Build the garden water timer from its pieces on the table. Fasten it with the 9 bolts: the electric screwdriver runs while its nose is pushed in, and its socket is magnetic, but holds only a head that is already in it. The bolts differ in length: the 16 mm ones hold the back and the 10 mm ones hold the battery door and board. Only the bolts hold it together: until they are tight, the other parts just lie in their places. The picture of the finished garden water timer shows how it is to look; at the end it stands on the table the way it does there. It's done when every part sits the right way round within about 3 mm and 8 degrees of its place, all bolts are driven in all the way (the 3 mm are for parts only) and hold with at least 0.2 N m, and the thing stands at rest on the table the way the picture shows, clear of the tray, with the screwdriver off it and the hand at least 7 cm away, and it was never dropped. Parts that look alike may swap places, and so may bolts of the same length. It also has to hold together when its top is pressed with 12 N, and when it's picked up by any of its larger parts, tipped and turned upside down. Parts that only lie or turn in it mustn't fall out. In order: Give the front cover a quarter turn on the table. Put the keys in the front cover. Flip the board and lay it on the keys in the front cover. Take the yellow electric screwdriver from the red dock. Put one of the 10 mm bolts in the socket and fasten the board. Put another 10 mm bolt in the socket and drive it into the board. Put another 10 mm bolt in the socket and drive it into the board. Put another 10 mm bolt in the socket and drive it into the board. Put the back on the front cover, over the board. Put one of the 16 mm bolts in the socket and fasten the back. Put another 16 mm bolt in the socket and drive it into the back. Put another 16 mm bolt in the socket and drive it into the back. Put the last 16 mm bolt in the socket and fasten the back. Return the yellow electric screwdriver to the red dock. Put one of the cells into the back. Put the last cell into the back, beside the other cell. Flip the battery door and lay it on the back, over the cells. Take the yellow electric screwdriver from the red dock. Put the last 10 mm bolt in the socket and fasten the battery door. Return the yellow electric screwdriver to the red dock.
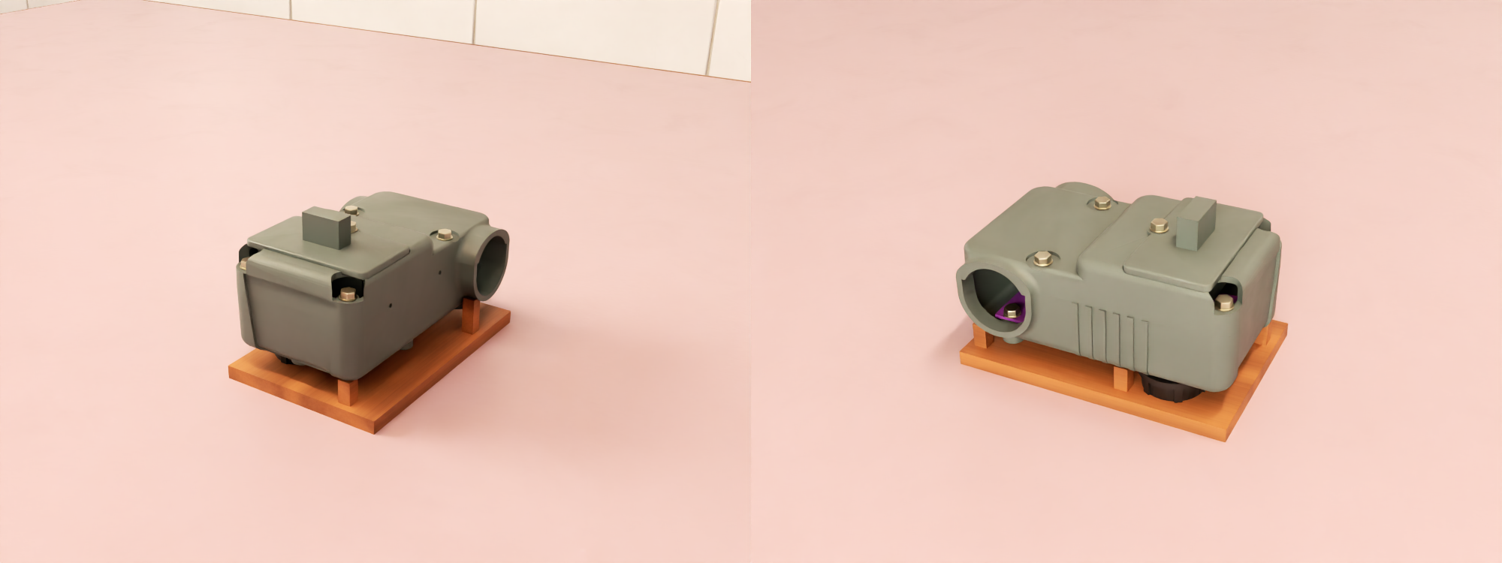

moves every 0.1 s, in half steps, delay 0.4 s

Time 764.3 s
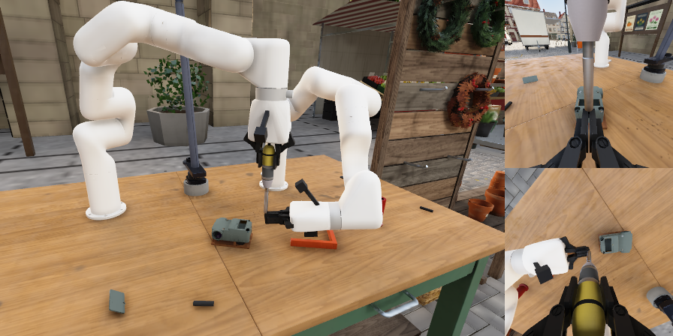C520 R513559421500600501403500524031e410490450 L516600422402514515515500599001e562512482

R502500501500460500500
R502498501500462500500
R502498501500480500500
R501500498500504500500
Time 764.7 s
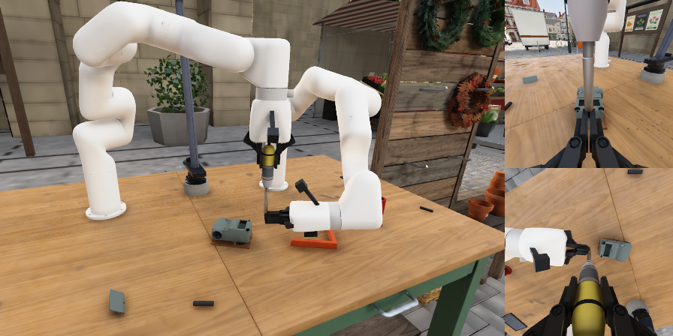C520 R513559421500600501400500496031e410491449 L515600422402514515515500599002e562512482

R500500500500514500500
R500500500500516500500
R500500500500512500500
hold
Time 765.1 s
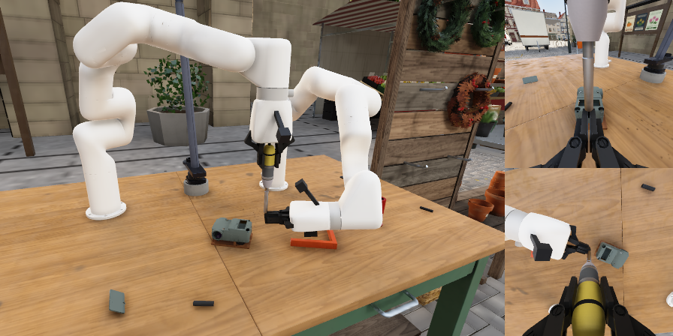C520 R513559421500600501403500476031e410491448 L515600422402514515515500599002e562512482

hold
hold
hold
hold
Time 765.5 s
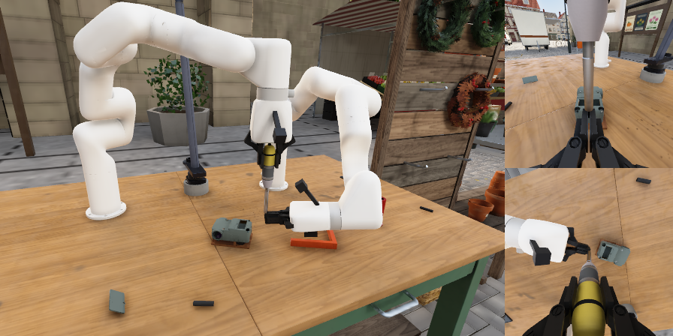C520 R513559421500600501401500486031e410491448 L516600422402514515515500599002e562512482

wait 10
L500500500500500500518
hold
hold
hold
L500500500
hold
hold
hold
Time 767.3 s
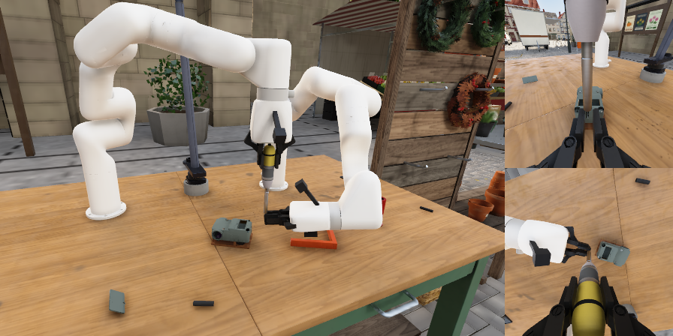C520 R513559421499600501401500486031e410491449 L515600422402514515515500599016e562512482

L500502500500500500517
L504510500
R498496499 L508520501501500498539
R488496497501506498500 L501532503499500491500
R477496492501514498500 L487536505497500481540
R465500490500522500500 L468532508496500474534
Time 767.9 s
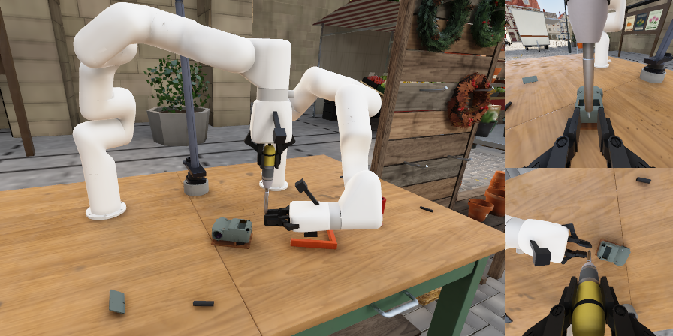C520 R513559421500600501401500486031e410491449 L515600422402514515515500599024e562512482

R458508491500528500500 L463526506495500470529
R461518490500528500500 L461520505495500476500
R467524486500524500500 L464516504496500483500
R474524489500518500500 L469514506
